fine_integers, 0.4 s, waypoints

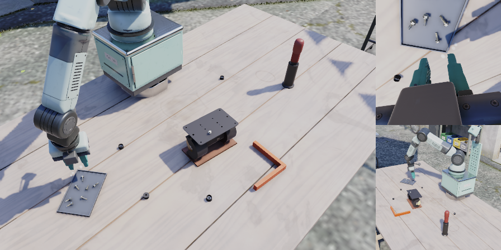R 231 -432 69, -19 10 -98, -49 -87 0, 30. Camera 879 -612 814, -51 49 -71, 70 71 -1
23149,-43184,6899,-29755,7723,3200,3032

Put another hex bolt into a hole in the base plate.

23067,-43249,5182,-29808,7740,3088,1432
